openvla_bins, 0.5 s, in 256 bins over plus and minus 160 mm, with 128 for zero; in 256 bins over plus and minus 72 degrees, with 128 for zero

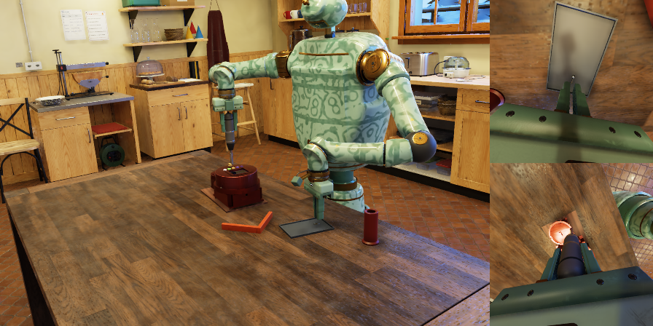R -61 -136 1735, 6 96 29, 97 -12 21, 36. L 235 165 1416, 6 95 29, -32 -26 91, 7. Base. Camera 615, -6 -96 -29

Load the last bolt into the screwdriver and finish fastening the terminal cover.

128 131 129 128 128 128 59 128 132 129 128 128 128 20 128 128 128
